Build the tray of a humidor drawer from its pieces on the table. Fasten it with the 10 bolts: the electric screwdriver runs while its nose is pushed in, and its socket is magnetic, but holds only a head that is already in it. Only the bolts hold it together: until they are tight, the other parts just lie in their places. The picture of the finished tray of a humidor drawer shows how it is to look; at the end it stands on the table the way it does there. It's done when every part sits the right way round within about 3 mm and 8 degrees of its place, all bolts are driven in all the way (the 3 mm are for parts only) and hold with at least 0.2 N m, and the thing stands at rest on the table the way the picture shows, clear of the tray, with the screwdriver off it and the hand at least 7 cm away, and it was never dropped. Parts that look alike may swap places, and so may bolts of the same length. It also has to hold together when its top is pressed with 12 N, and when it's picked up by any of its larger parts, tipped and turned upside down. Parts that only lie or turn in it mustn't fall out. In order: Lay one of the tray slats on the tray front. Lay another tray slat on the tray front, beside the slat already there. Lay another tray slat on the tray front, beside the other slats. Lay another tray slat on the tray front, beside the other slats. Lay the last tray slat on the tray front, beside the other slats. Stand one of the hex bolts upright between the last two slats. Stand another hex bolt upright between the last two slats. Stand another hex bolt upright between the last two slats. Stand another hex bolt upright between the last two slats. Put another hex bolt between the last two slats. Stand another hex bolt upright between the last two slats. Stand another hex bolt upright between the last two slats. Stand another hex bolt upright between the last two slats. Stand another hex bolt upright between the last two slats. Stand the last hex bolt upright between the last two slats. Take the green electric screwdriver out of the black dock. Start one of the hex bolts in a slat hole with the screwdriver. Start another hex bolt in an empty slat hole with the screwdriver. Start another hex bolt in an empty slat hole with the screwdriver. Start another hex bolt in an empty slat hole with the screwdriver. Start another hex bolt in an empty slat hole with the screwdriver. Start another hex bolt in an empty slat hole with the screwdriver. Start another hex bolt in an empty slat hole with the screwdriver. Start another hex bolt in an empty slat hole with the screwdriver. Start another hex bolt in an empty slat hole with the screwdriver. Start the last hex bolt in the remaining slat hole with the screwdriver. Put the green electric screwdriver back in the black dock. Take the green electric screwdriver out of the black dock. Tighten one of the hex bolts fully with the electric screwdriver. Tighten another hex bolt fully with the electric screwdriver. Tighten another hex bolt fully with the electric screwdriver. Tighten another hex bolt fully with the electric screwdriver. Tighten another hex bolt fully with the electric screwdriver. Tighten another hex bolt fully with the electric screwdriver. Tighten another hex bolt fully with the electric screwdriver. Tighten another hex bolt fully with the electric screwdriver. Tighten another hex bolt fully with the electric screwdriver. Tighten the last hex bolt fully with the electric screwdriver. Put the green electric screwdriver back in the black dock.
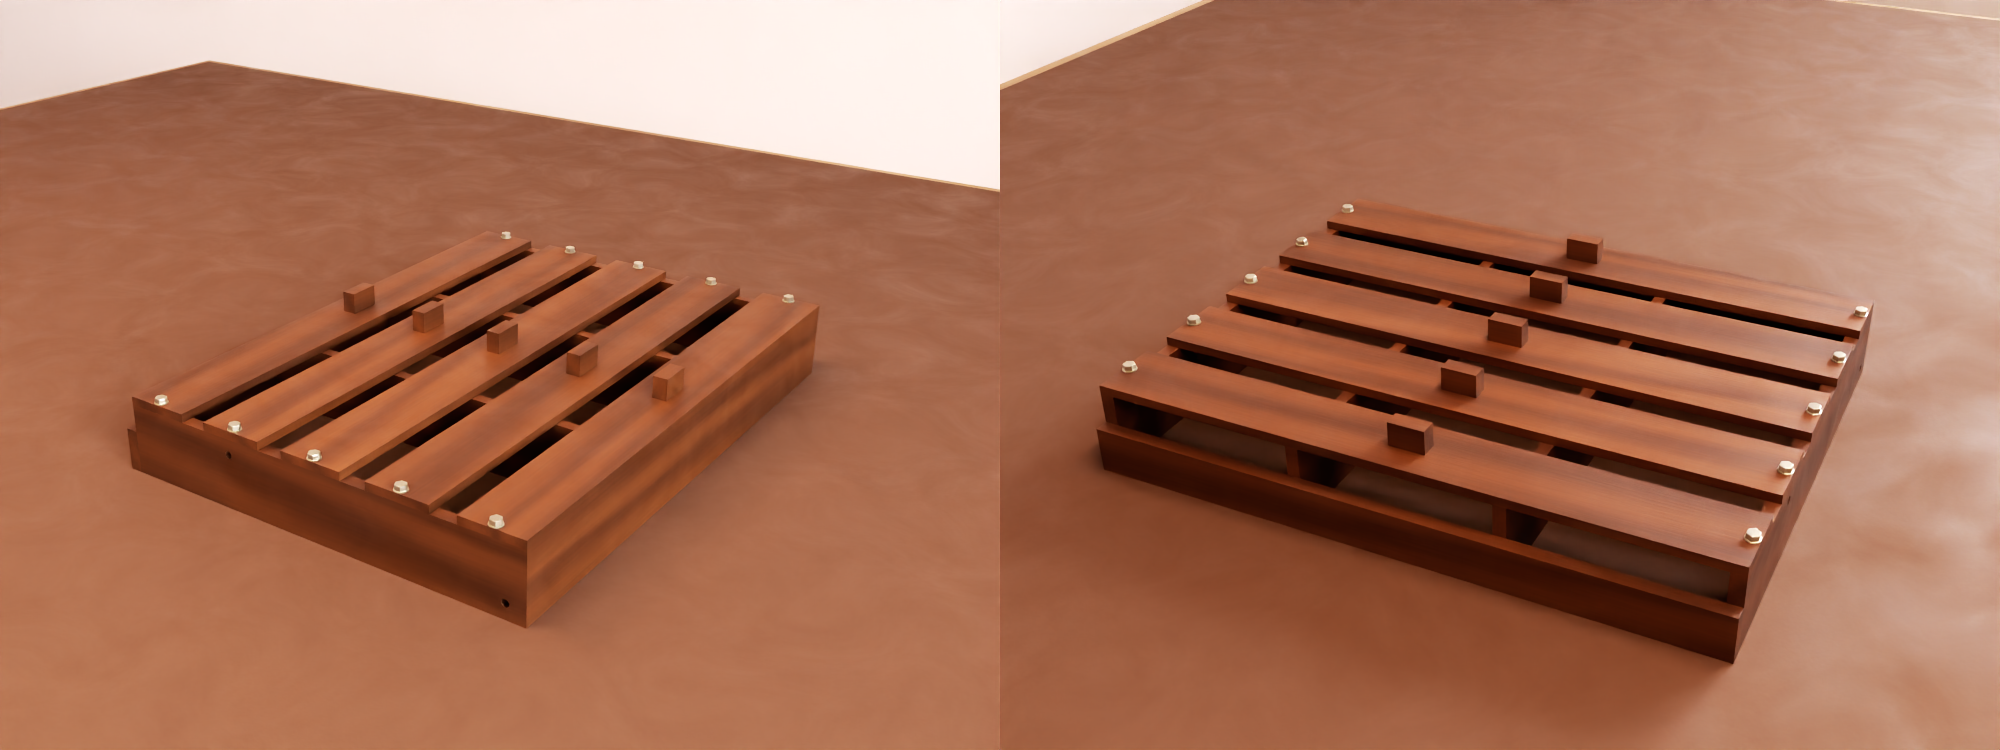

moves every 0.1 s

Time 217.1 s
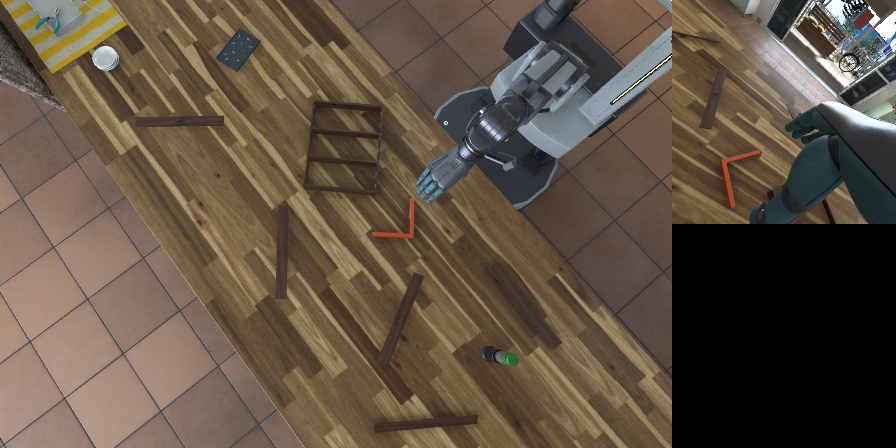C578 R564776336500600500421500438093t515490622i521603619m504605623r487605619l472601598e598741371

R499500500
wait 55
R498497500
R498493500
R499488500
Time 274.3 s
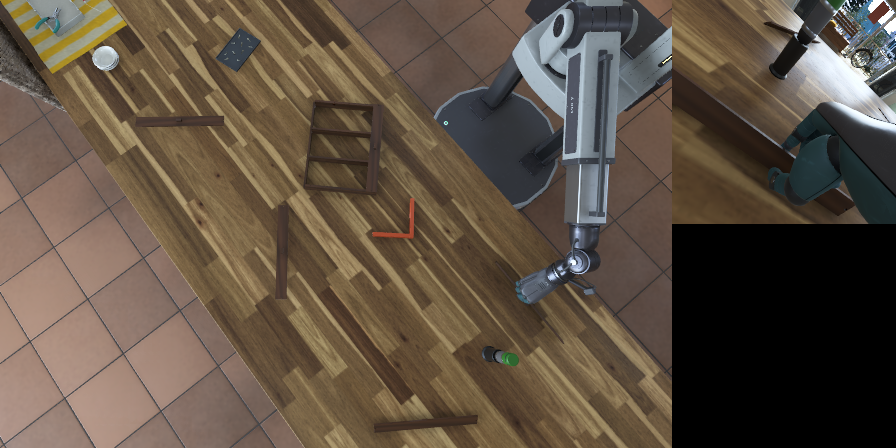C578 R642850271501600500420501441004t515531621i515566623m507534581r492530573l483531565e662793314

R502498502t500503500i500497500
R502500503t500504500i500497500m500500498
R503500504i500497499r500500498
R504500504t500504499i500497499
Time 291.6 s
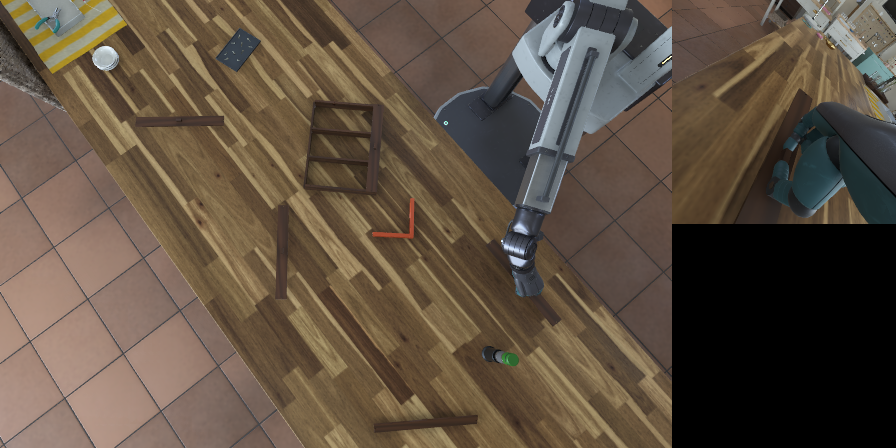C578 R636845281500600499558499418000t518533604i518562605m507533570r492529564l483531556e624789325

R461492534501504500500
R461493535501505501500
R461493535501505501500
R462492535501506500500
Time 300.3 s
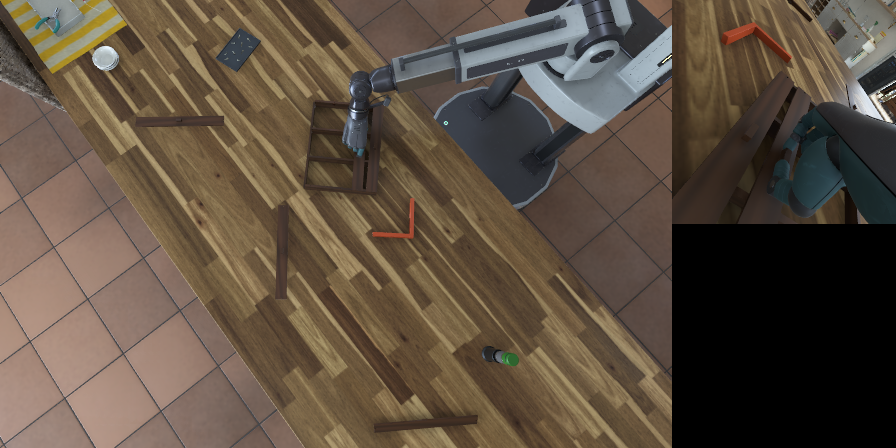C578 R513847393500600502489502401000t518534604i519560604m507533570r492529563l484531557e536790423

hold
hold
Rt500503498
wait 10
R499499499
R499496499
R499491500
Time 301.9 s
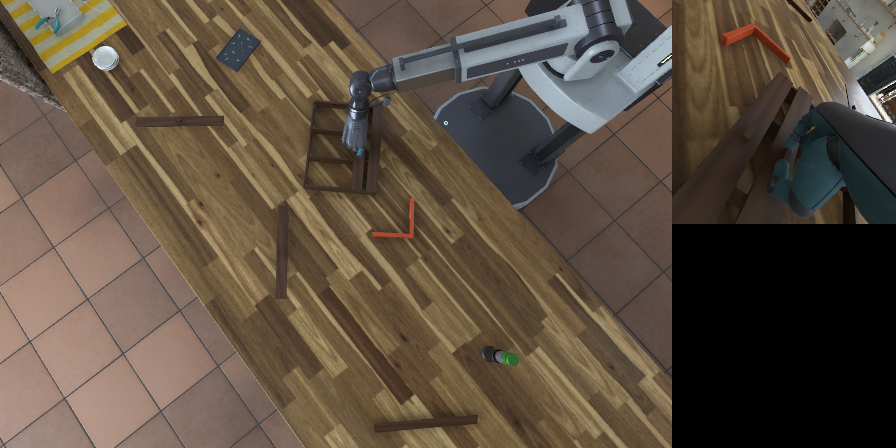C578 R513846393500600502489502401000t518535604i519560604m507533570r492529563l484531557e536789423

R500487501500501500500
R500490501
R500499500
R499505500t499503498
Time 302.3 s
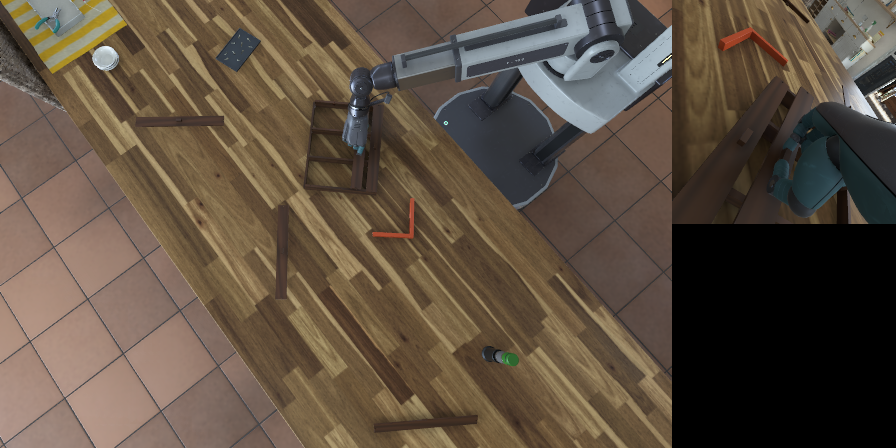C578 R513844393500600502488502401000t518534604i519560604m507533570r492529563l484531557e537787423

hold
hold
hold
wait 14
Rt499503497
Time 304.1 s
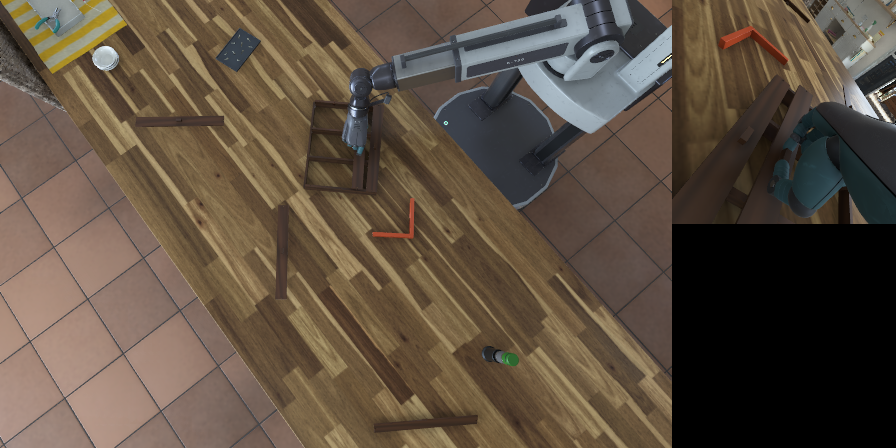C578 R513844393500600502488502401000t518535604i519560604m507533570r492529563l484531557e537787423

hold
hold
hold
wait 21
R500500499501501500500
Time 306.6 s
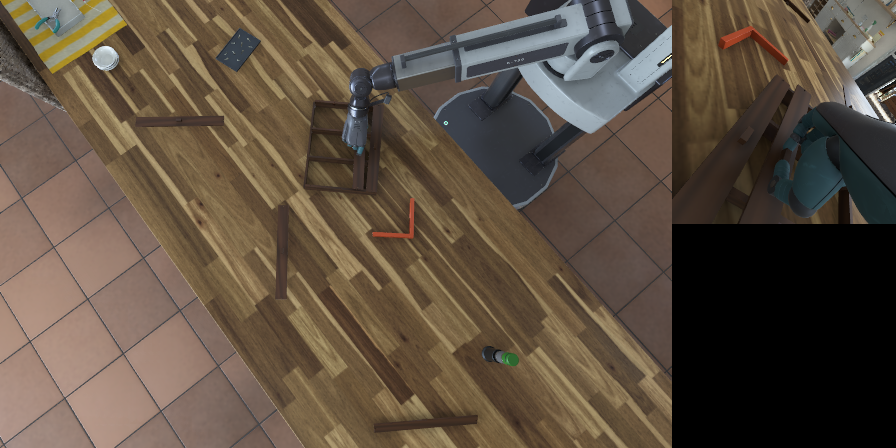C578 R513844393500600502488502401000t517535604i519560604m507533570r492529563l484531557e537787423

R500503499502501500500i501494497
R500506499503501500500
R500507499503501500500
R500505499
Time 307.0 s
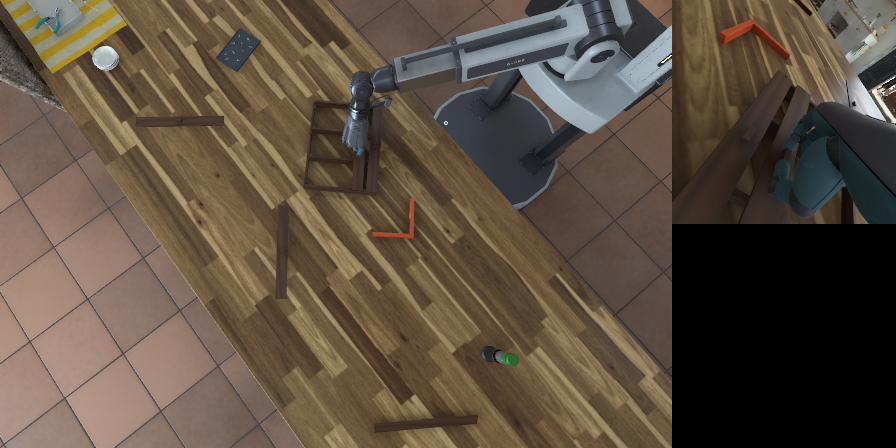C578 R513846393500600506486506401000t517535604i519560604m507533570r492529563l484531557e537788422

R500503499
hold
hold
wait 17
R499501500
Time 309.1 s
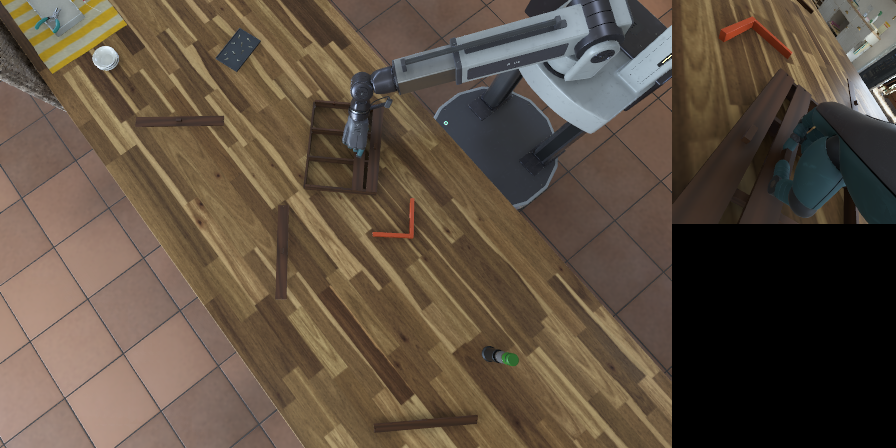C578 R513847393500600506486506401000t517535604i519560604m507533570r492529563l484531557e537789421

hold
R499502500
hold
Rt501504498
Rt501504498i501494497
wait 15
Rt501503498i501495498
Rt500501499i500498499
Rt500499500i500501500
hold
Rt500498500i500501500
Rt500498500i500502501
Rt500497500i499504501
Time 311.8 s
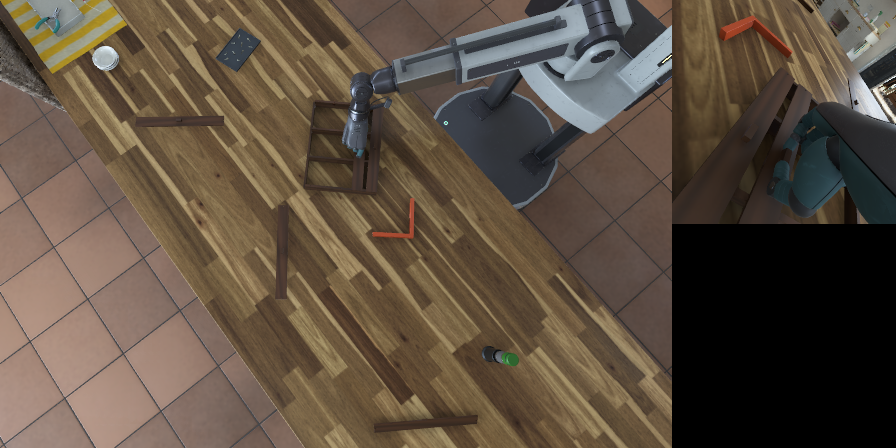C578 R513847393500600506486506401000t517533604i519560604m507533570r492529563l484531557e537789421

Rt500495500i498509501m500500505r500500503l500500502
Ri498509501m500501510r500501507l499500508
Ri498508502m500502511r499502510l499500507
Rt500499500i499506502m499503510r499502509l499501507
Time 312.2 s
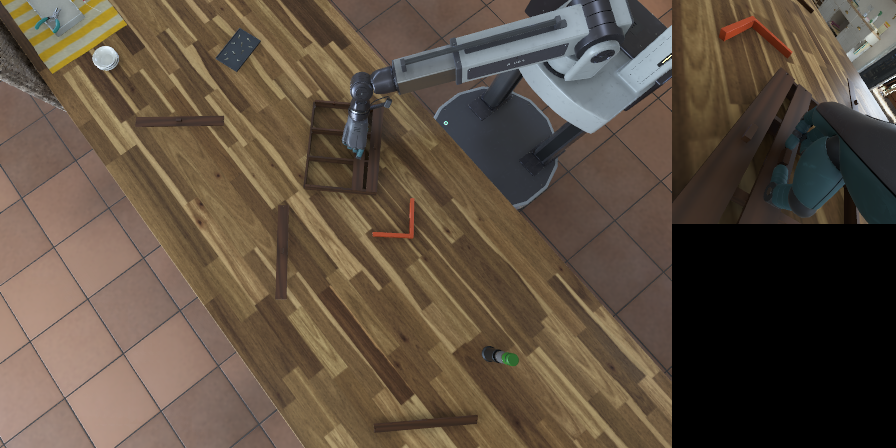C578 R513847393500600506486506401007t517528604i518567604m507534579r492529570l483531563e537789421

R500499499t500497500i499508502m499502507r499502507l499502507
R500497499i499508502
R499492500m500501502r500501503l500501504
R499486500t500501500i500499500m500501502
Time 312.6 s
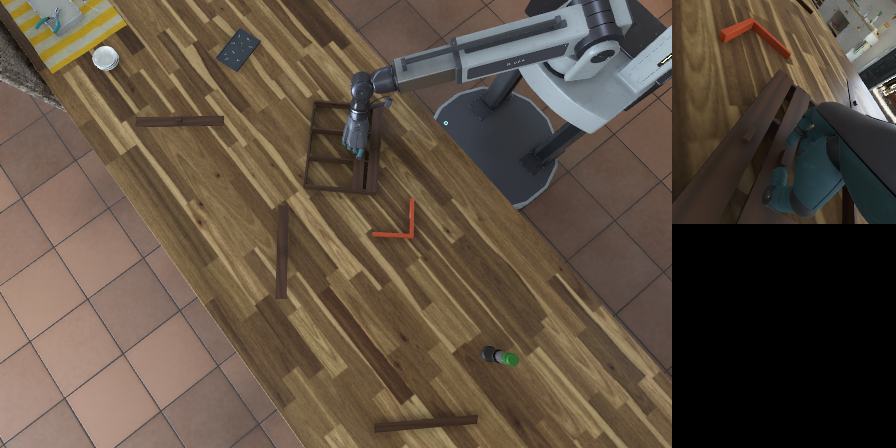C578 R513845393500600506486506401015t517525604i517575606m506536586r491531577l482532570e537788421

R499481500i500495499m500501501
R499481499i501494499
R500488500t500499500i500499499
R500496500t500503499i500497499m500499498r500499498l500500499
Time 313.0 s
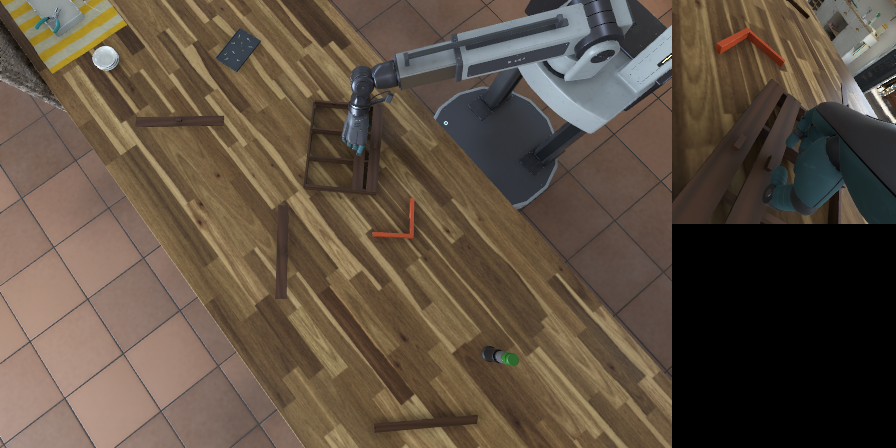C578 R513838393500600506486506401012t517527604i517571605m506536587r491532578l482532570e537782421

Rt500505498i500496498m500498496r500499496l501499496
Rm500498496r500499496
Ri500497499m500498496r500499496l502499496
Rt500502500i500498499m500498496r500499496l501499496
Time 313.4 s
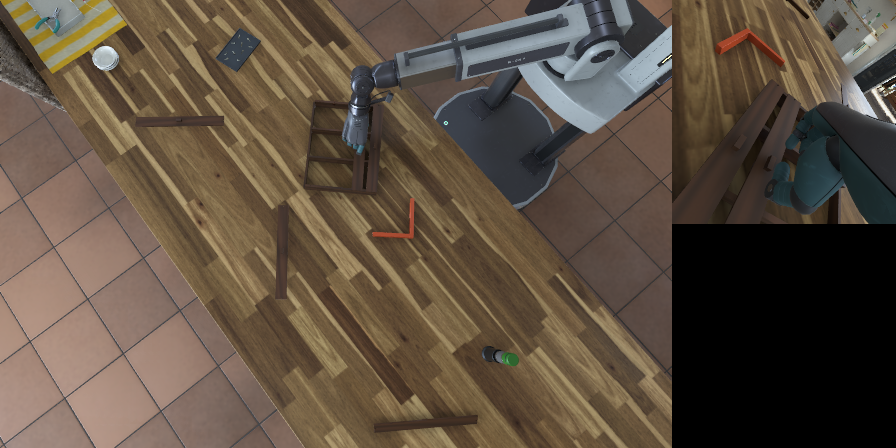C578 R513838393500600506486506401004t517532602i518567604m506534582r491530574l483531565e537782421

Rt500496502i500501502m500501503r500501503l499501504
Rm500503505r500501503l499502506
hold
Rm500501503r500500502
Rm500501502l500500501
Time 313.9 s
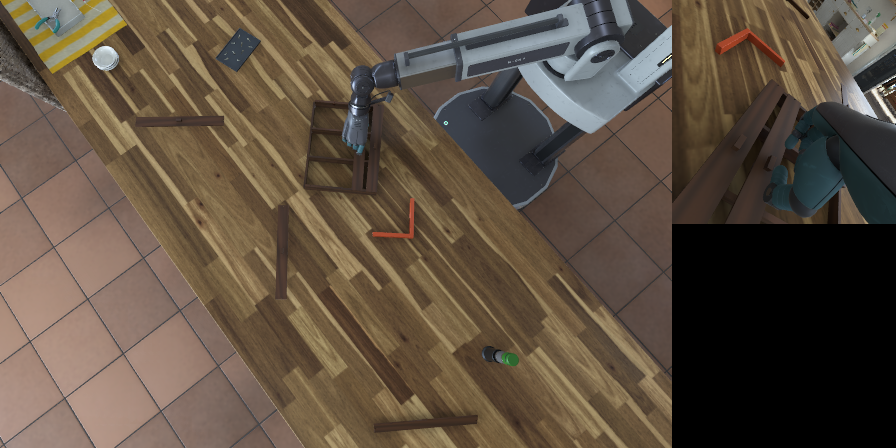C578 R513838393500600506486506401010t517528604i518568606m506536587r491531578l482532570e537782421

Rm500500501
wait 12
B501501500
B507504500
R499500499 B516509500
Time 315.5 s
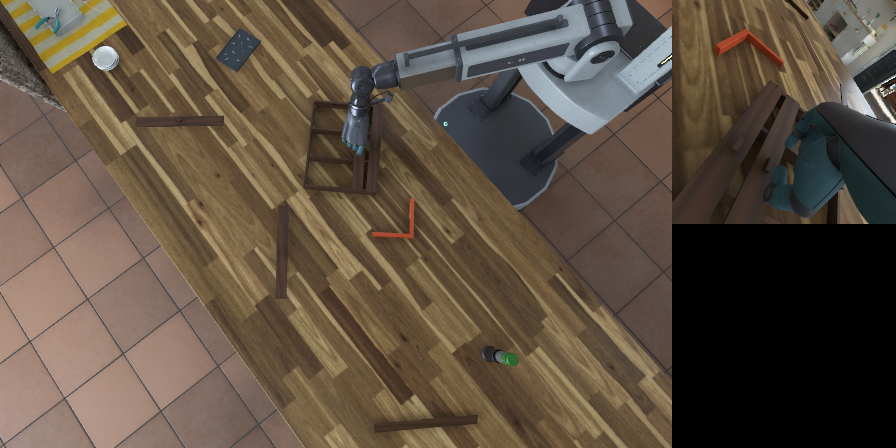C578 R513838392500600506486506401010t517527604i518568606m506536587r491531578l482532570e537782420

B526515500
B534520501
B542524501
B548527500
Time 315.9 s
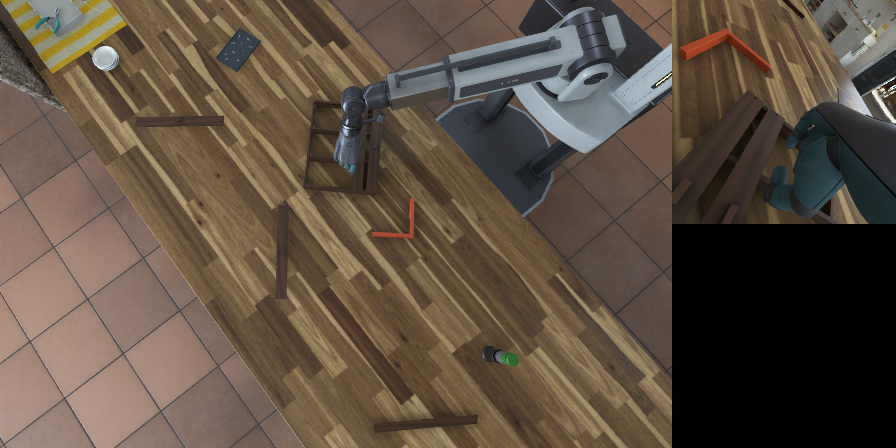C578 R506838374500600506486506401010t517527604i518568606m506536587r491531578l482532570e531782405

B554531500
B557533501
B559534501
B559534501
